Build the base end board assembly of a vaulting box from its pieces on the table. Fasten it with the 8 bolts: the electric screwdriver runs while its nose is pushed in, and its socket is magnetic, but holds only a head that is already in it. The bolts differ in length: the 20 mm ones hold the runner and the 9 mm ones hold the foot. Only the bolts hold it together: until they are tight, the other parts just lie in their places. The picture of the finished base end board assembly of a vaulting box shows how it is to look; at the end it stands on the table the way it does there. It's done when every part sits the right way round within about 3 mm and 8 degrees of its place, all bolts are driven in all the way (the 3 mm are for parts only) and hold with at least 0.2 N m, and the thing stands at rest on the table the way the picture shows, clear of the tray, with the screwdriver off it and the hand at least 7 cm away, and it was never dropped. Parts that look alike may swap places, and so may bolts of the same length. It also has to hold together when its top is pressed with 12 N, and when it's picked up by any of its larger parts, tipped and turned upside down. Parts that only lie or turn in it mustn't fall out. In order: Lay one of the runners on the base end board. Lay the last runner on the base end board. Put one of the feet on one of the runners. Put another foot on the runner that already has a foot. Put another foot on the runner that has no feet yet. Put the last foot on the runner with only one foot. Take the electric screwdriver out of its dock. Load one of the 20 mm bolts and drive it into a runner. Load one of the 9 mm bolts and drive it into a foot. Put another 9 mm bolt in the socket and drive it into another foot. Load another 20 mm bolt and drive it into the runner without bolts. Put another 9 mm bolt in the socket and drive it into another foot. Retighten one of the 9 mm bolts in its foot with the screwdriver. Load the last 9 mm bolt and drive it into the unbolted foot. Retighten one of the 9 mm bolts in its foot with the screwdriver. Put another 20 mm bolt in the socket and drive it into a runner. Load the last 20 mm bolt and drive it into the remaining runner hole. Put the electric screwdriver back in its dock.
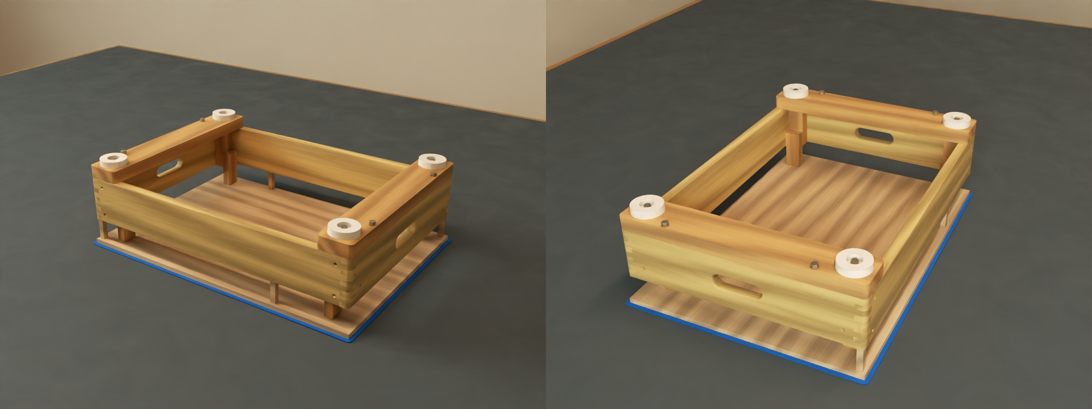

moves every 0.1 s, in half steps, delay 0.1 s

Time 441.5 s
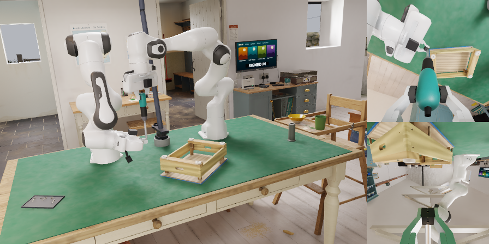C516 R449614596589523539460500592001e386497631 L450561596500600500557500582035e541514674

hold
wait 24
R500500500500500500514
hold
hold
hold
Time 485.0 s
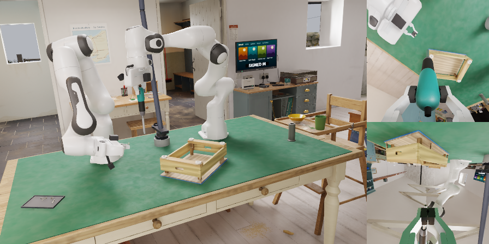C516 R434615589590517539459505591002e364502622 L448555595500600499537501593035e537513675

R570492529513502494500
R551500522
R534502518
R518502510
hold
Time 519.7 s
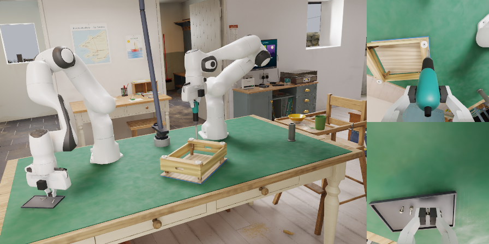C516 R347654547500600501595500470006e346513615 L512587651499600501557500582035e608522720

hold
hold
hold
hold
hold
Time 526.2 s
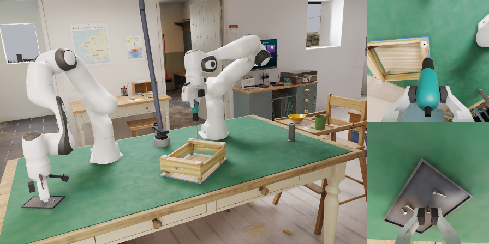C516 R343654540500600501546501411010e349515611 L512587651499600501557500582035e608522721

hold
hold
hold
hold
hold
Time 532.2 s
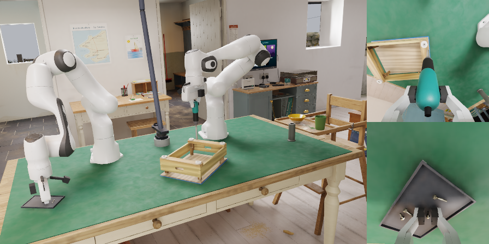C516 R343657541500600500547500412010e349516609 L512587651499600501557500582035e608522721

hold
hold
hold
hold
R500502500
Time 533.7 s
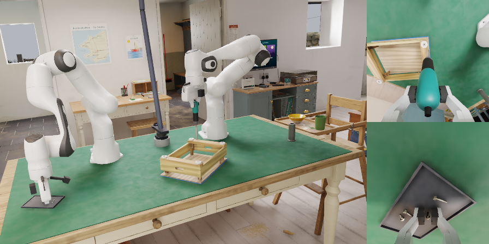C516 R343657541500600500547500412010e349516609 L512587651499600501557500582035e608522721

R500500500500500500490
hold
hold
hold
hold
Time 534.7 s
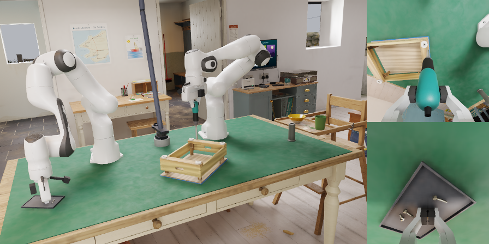C516 R343656541500600500547500412002e349515610 L512587651499600501557500582035e608522721

R502480501
R502476501
R499480502
R499490502
hold
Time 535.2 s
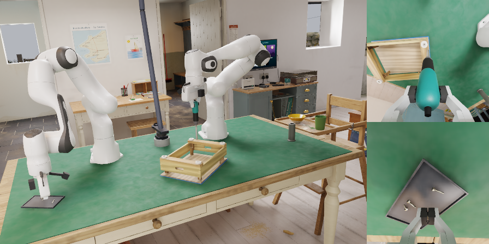C516 R343651541500600500547500412002e350512613 L512587651499600501557500582035e608522721

hold
hold
hold
hold
hold
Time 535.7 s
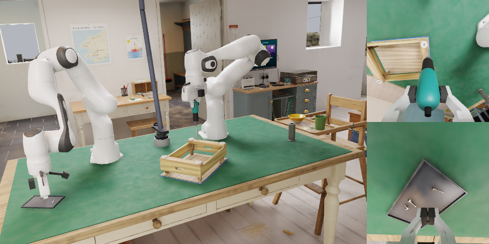C516 R343651541500600500547500412002e350512613 L512587651499600501557500582035e608522721

hold
hold
hold
hold
hold
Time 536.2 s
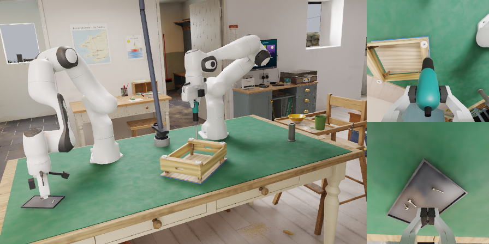C516 R343651541500600500547500412002e350512613 L512587651499600501557500582035e608522721

hold
hold
hold
hold
hold
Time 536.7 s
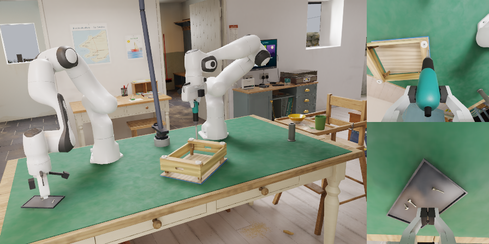C516 R343651541500600500547500412002e350512613 L512587651499600501557500582035e608522721

L500504500
L500498500
L500494500
L500494500
L500494500
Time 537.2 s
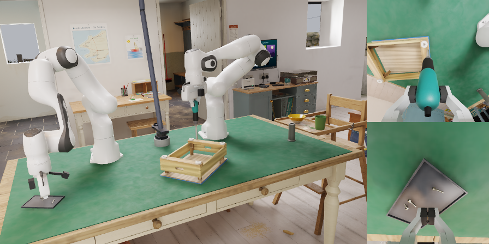C516 R343651541500600500547500412002e350512613 L512586651500600500557500582035e608522721

L500492500
R501496498 L500486500
R501480498 L500472500
R506464500501508496500 L496458494
R524456511506526489500 L483448483
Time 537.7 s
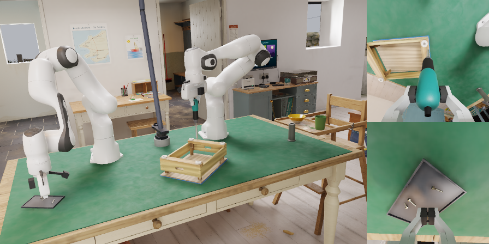C516 R343649541500600500547500412002e351510615 L512582651500600500557500582035e608522721

R545458522510544482500 L463444468500496500500e464464468
R565466533516558480500 L443452452500494500500
R575474541521566478500 L428462439500492500500
R576478542525566477500 L427470432500492500500
R573478540529566478500 L427472432498492499500e410450454
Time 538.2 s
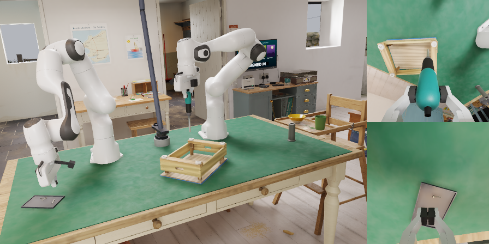C516 R358639548518598507501507400002e359503623 L499570640500600501553499585035e593510708

R573478540531566479500 L426474434497492501500
R573476539534564480500 L423474435497492501500
R572476536538562482500 L424472433497492501500
R570476535540562482500 L423472430498492499500
R566476534541558485500 L425474431498492499500e383476482
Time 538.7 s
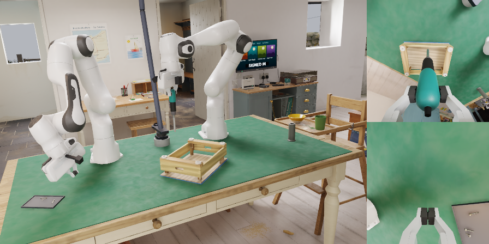C516 R377633558541589518449539423002e368499628 L479563622500600501547499588035e566501699

R563476533543554487500 L428476434497492501500
R563478533544552488500 L430468439495492502500e420506463
R564478535548552489500 L432464440495492502500
R567474538553550489500 L434466441497492501500
R571470538555548490500 L435472443498494499500
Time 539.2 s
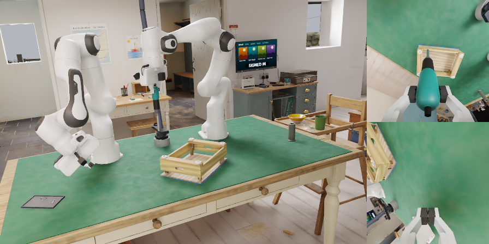C516 R394627567560576525428565477002e374497631 L460555606500600500540500592035e546504686

R574470537558546491500 L443484450498494499500
R574472537562544492500 L454498461
R572472536564542493500 L473512476500498500500
R573472539563540495500 L489522490500498500500
R573474540567536496500 L499518497
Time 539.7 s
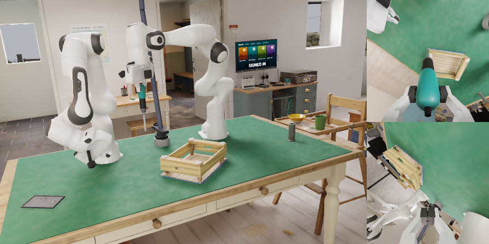C516 R413619577577555533436563544002e379496633 L449553596500600500536500593035e537512675

R571474538569532497500
R570474537569528497500
R569476539569526497500
R575484541565520497500
R581494541556514498500
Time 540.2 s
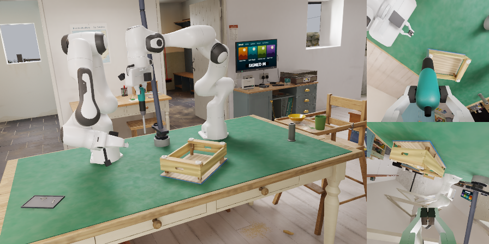C516 R431613586587532537455521587002e380496632 L449555596500600500536500593035e538512675

R574500537537508498500e495506479
R560504528517504500500
R542506519506502500500
R529506514 L500498500
R514504507
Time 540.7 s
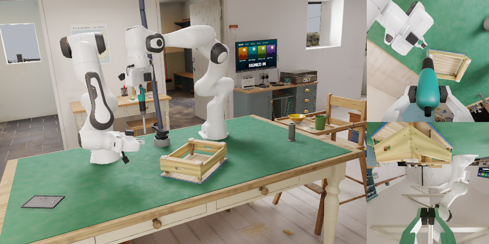C516 R447614594589523539460500592002e380498628 L449555596500600500536500593035e537512675

hold
hold
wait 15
L500500500
L501510496500504500500
L503520491500510500500
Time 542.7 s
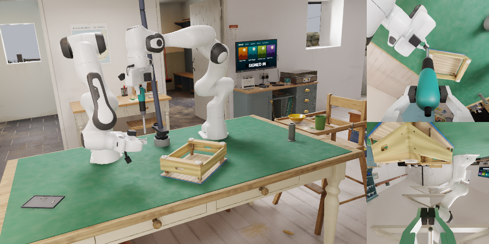C516 R449614594589523539460500592002e380498628 L449555596500600500536500593035e538512675

L505524491500510500500
L501518496500506500500
R500498500 L500512500
L500506500
hold
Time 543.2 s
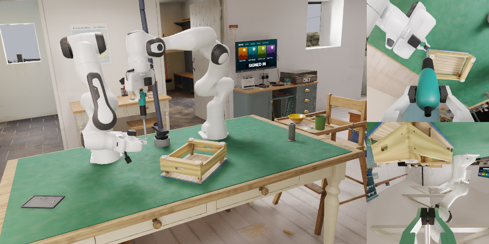C516 R449614594589523539460500592002e381498628 L449560595500600500542500591035e538513674

L500498500
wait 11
L497498501
L497500501500506500500
L498502499500520500500
L499502497500532500500e508508488
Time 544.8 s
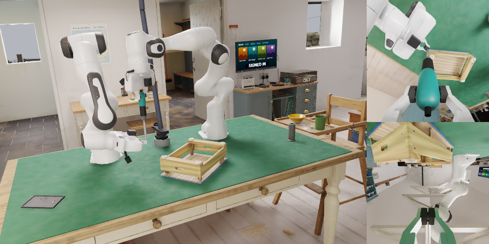C516 R449614594589523539460500592002e381498628 L449561595500600500545500589035e538514674

L501500498500536500500
L500500500499534502500
L500500500499534502500
L498500499500534500500
L500498500500534500500
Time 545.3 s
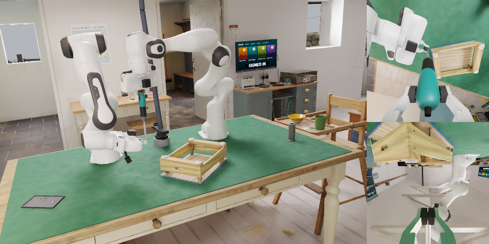C516 R449614594589523539460500592002e381498628 L449561595500600500571500570035e540515672

L500498500499528502500
hold
hold
L498498499500500500500
hold
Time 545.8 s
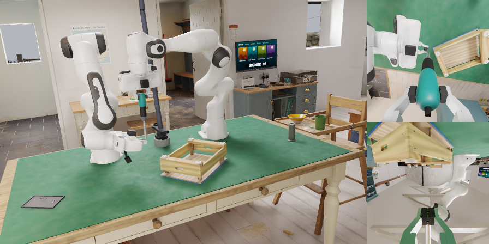C516 R449614594589523539460500592001e381498628 L449561595500600500581500558035e540516671

hold
hold
hold
hold
hold
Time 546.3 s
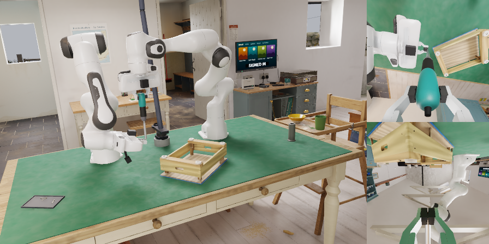C516 R449614594589523539460500592002e381498628 L449561595500600500582500558035e540516671

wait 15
R502502501500500500514
hold
hold
hold
hold
hold
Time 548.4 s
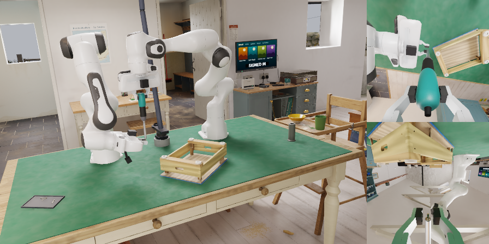C516 R449614594589523539460500592016e380498628 L449561594500600500582500558035e541516671

R492498497 L503496503
R478494490 L511490510
R460490480501502503500 L524490523
R437490469502502507500 L542500544
R419496465505502515505 L555512562e560454557
R408506461509506529500 L565514569
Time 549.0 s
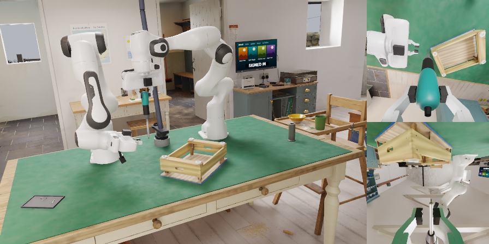C516 R438612590589526538461498592016e380497631 L455561601499600499581501558035e549508680

R405518458512510538504 L568516571e563462569
R403528455512512544500 L568516571
R402534453512514549500 L568518571
R401534450512518551500 L570516571
R401532450510520550503 L574514573
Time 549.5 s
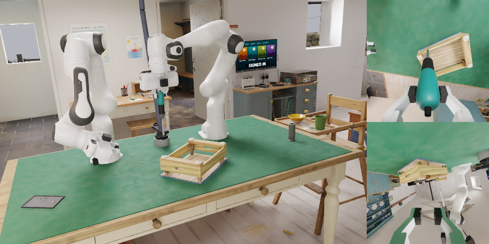C516 R413618578578552534476475594020e378496633 L473566620499600499582501558035e569503695

R402530453508522549500 L574514573
R403528455506524549500 L574514573
R401530457504526548500 L572514572
R401530455502528547503 L571512570
R401526455501530545500 L568512566
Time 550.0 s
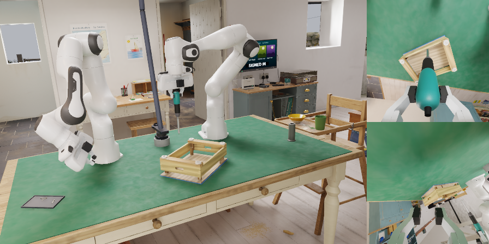C516 R387626567556579524510464593026e374497632 L492570639499600499581501558035e594512706

R403524455499530544500 L562514558
R403526457499532546500e470508487 L549522547e549534543
R402530459497532545503 L534528531
R401530455492534542500 L517528517
R400530452490534541500 L507522505
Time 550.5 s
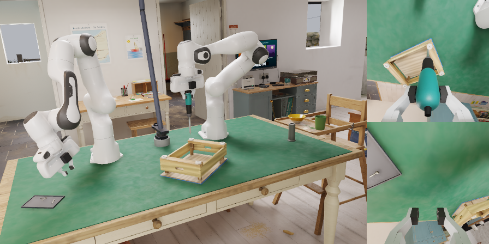C516 R361633556527595512548476584029e366499628 L504576651499600500582501558035e606520715

R403532451489534538500
R416536456488530534500e477526456 L500500500
R441544469489522524500e502526446
R466546482492512516505e517524445
R485540495
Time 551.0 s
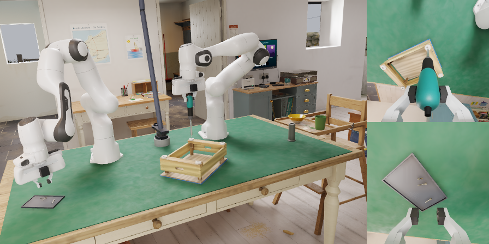C516 R340642546502600500572498569029e362506616 L505579651500600500582500558035e606520715

R498528499
R502514501499500502500
hold
R500500500
hold
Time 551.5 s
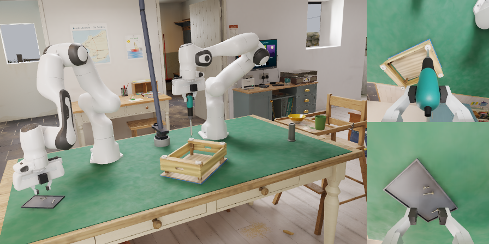C516 R339647545499600499573501568034e362508613 L505579651500600500581500558035e606520715

R500500500500500500503
hold
hold
R500500500500500500494
hold
hold
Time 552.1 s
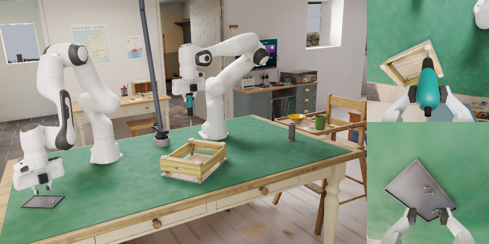C516 R339647545499600499573501568031e362508613 L505579651500600500582500558035e606520715

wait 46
R500500500500498500500e508500496 L500500500
R500502500500480500500 L497510501
R498504499500458500503e504502495 L497522503
R495504502500440500500 L497520503
R496500501500428500497 L499510502
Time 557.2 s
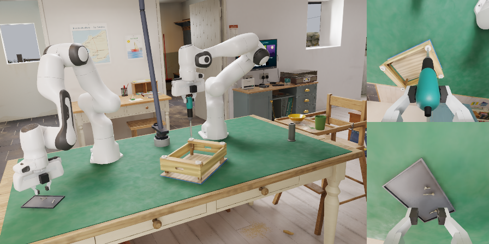C516 R339648545499600499557501582033e362508612 L504582651500600500582500558035e605520715

R496500501499424502500 L499502502
R496502501499424502493
R496502501502424501500
R496502501500424500500
R496500501500424500500e475502510
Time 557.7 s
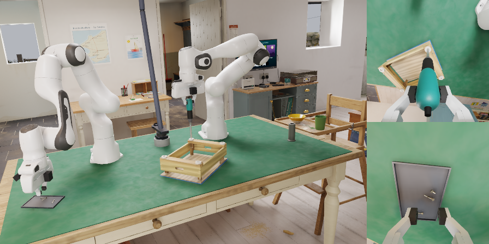C516 R338648545499600499490501599027e358508614 L504583652499600500582500558035e606520715

R494502504500424500497
R495500502500424500500
R497502501500424500500
R496500501500424500500
R495500502500424500497
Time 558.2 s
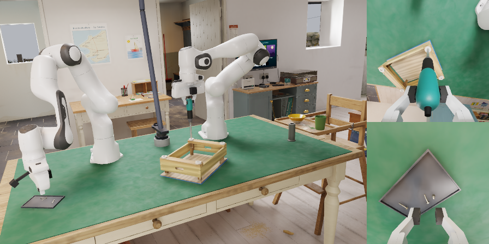C516 R337648546500600499427501568024e353509616 L504583652499600500582500558035e606520715

R495500502500424500500
R497500503500424500500
R497500503500424500500e474504512
R495500502500424500500
R493502502500424500500
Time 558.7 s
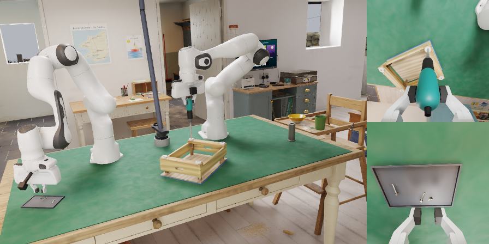C516 R336648547501600499400501503021e347510619 L504583652500600500582500558035e606520715

R496502501498424499496
R496502501498424499500
R496502501500424500496
R496502501500424500500
R497502501500426500500e474510512
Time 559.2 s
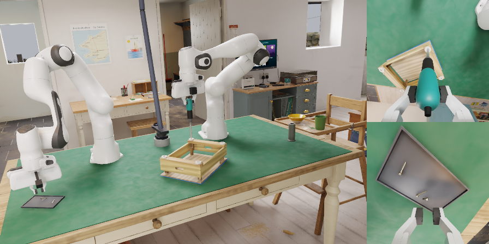C516 R334649547501600500423501436015e342512621 L504583652499600500582500558035e606520715

R497502501500426500500
R497500501500424500500
R495500502500424500500
R496502501498424499497
R496510501500430500500
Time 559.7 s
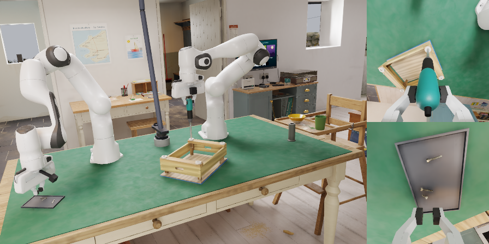C516 R333649548501600500484500401015e336514625 L504583652500600500582500558035e606520715

R497520501500440500500e471522503
R497526501500464500500
R499528502
R502516501
R499506502
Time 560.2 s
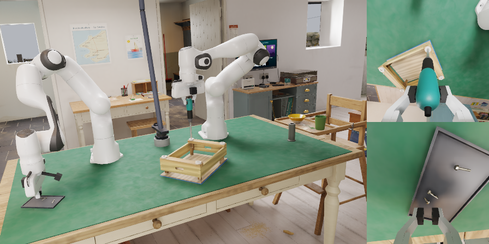C516 R333655548501600501520500402012e331519624 L504583652500600500582500558035e606520715

R500500500500500500500
hold
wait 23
R498502499500494500500
R496504499500486500500 L500500500
R498504499502486501500 L500502500
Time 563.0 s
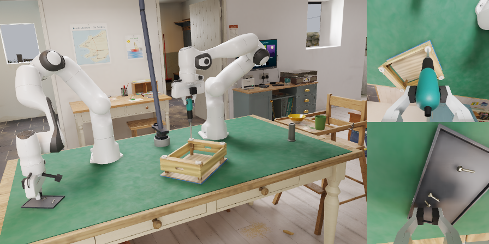C516 R332655548501600501523500403012e330519624 L504583652500600500582500558035e606520715

R500504500 L500504500
R502504501
R500506500 L500502500
L500502500
R500504500
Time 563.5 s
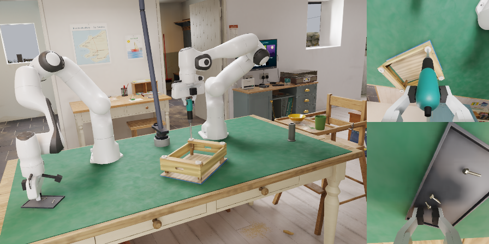C516 R332656548500600501527501404012e330520623 L504584652500600500582500558035e606520715

hold
hold
hold
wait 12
L502498501
hold
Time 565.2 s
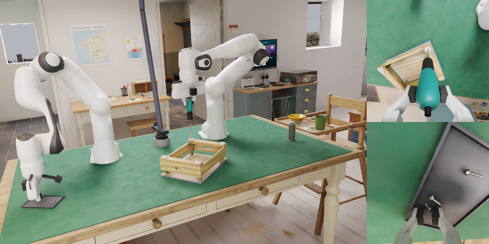C516 R332657548500600501527501404012e330520623 L504584652500600500582500558035e606520715

L501502498
L500504500
L500504500
L500506500
L500510500
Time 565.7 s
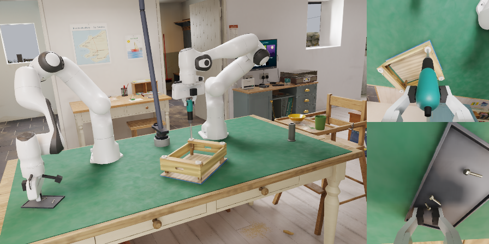C516 R332657548500600501527501404012e330520623 L504584652500600500582500558035e605520714

hold
L500508500
L499508502
L501510503
L499510504
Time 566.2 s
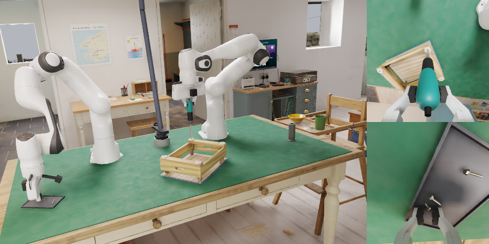C516 R332657548500600501527501404012e330520623 L504585652500600500582500558035e606520714

L499510502500500500500
L497512501
hold
hold
L502510501
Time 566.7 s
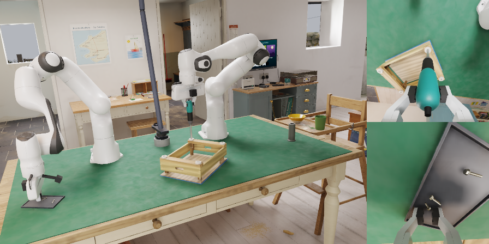C516 R332657548500600501527501404012e330520623 L504586652500600500582500558035e605520714

hold
hold
L501510503
hold
hold
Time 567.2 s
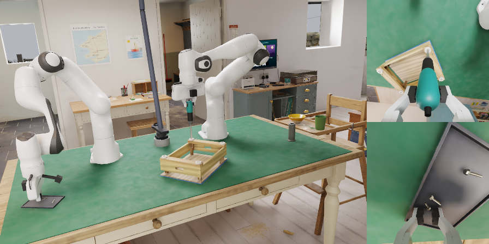C516 R332657548500600501527501404012e330520623 L504586652500600500582500558035e605520714

hold
hold
hold
hold
hold
